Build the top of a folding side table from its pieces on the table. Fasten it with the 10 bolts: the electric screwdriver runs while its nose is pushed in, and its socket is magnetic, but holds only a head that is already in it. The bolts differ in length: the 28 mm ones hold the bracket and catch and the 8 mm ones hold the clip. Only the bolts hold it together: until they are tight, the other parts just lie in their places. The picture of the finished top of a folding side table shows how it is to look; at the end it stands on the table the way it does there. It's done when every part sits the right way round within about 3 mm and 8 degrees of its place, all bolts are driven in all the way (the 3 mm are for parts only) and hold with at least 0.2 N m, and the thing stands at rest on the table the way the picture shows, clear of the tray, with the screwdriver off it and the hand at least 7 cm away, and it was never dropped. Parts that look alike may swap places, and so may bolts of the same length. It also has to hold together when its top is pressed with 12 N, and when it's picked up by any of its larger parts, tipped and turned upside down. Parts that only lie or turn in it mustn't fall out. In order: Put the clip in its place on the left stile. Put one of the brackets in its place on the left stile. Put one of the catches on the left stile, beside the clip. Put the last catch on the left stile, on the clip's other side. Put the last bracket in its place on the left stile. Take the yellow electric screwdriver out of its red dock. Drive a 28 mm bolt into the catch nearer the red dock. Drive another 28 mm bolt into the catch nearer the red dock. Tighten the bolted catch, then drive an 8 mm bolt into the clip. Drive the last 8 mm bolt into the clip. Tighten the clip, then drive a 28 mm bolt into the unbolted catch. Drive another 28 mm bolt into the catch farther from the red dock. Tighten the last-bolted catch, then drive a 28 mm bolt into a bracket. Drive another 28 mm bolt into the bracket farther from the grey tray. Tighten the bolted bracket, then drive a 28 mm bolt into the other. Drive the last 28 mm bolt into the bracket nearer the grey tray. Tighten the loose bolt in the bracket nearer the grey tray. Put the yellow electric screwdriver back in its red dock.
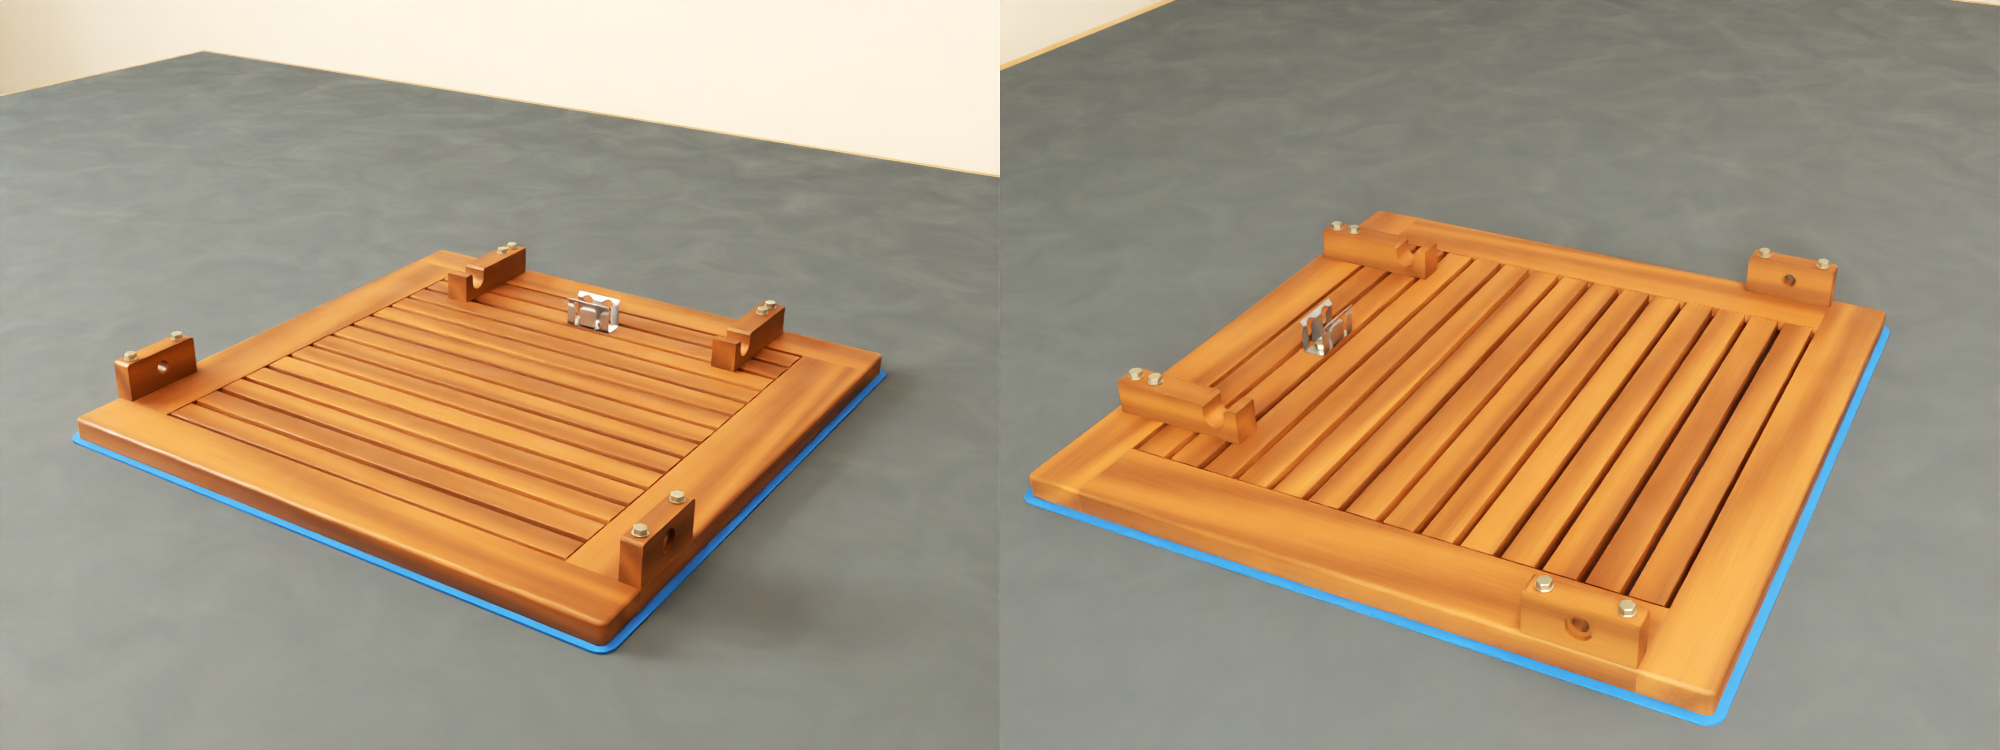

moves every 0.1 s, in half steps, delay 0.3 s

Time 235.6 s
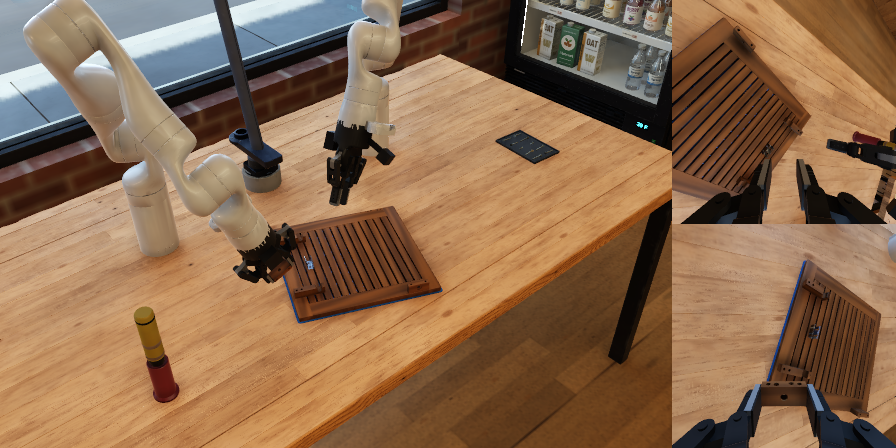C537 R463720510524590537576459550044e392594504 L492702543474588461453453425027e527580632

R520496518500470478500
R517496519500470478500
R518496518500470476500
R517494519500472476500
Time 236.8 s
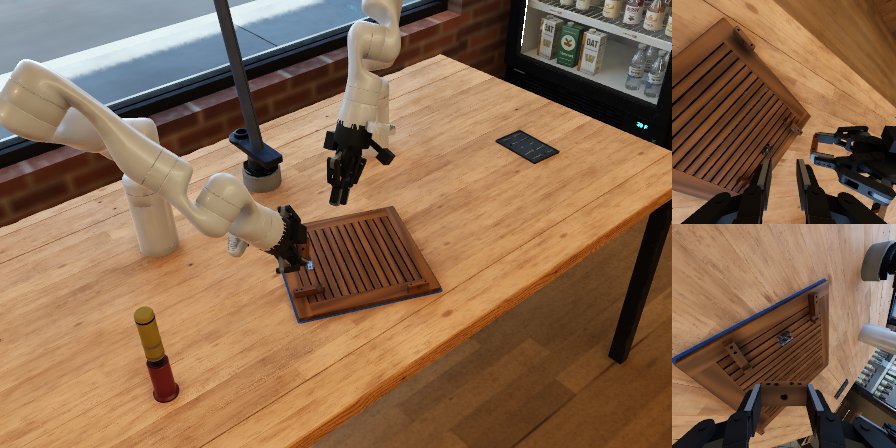C537 R474717523537575555500440580044e381612485 L492702543474588461453453425027e527580632

R517490515496476471500
R517490515496476471500
R519488516496476471500
R519490516497476470500
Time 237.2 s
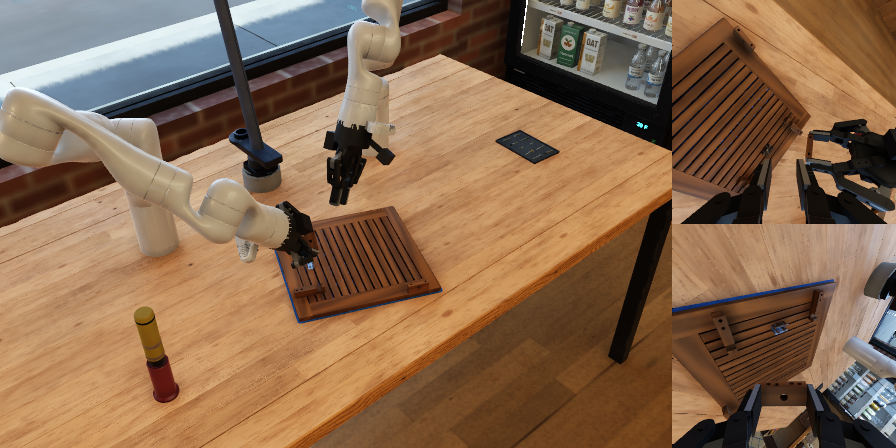C537 R477715526539570560476444580044e378620480 L492702543474588461453453425027e527580632

R519490516497476470500
R516490517494478471500
R516490517494480471500
R517490519495480469500
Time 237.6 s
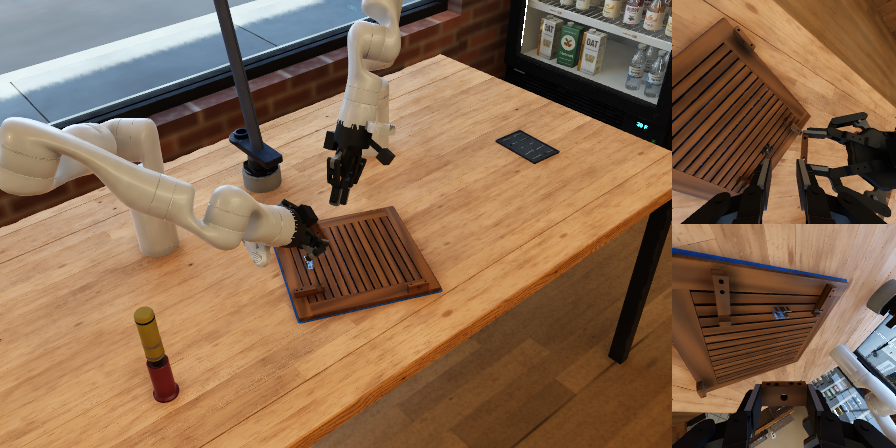C537 R481713530542562566449456574044e376630475 L492702543474588461453453425027e527580632

R518492518495480469500
R518492518493480468500e499560479
R516492518493480468500
R514494518494482471500
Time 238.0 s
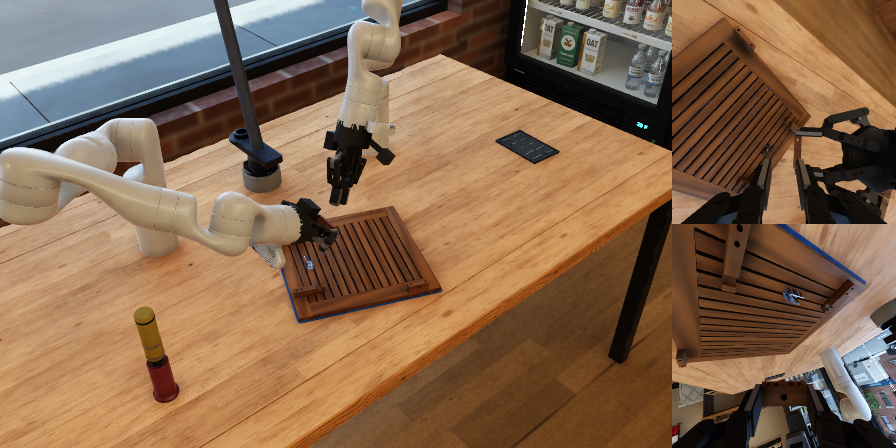C537 R485711533545555570430473566044e375640470 L492702543474588461453453425027e527580632

R512494512496486476500
R509494509497490483500
R506496505499494488500
R503498504
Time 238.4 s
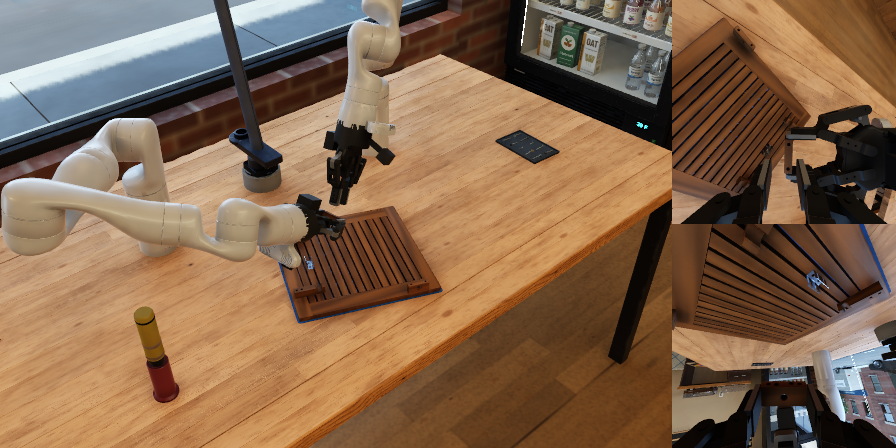C537 R487710536546550573419491558044e375652467 L492702543474588461453453425027e527580632

hold
hold
hold
R500500500498500499500
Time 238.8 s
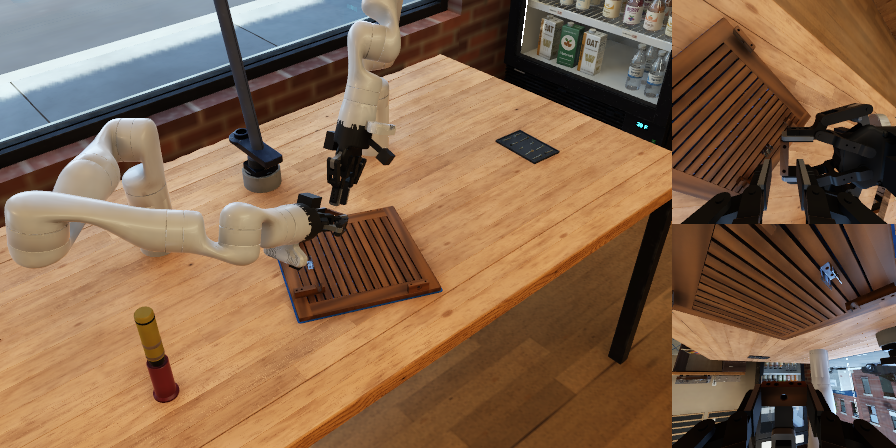C537 R489709538547546575415499553044e376657465 L492702543474588461453453425027e527580632

hold
hold
hold
hold
hold
